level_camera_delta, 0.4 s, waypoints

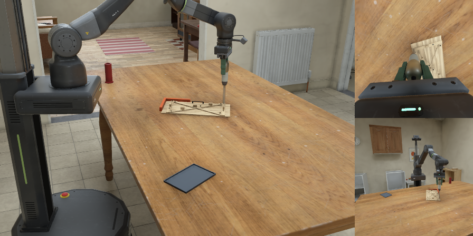R 219 485 1699, 3 100 0, -32 1 -95, 34. Base. Camera 1420, 0 39 92, 100 0 0

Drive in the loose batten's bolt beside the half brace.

R500504500500500500467 B500500500
